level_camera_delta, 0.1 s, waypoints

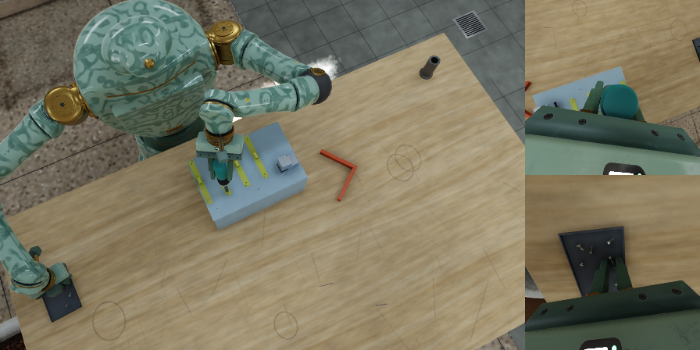R -612 1369 111, 0 100 1, 81 0 59, 14. L -109 1081 364, -3 88 -48, -100 1 9, 33. Base. Camera 1384, 0 95 32, 100 0 0

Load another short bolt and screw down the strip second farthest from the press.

R500501500499498500496 L500502500501500500467 B500499500
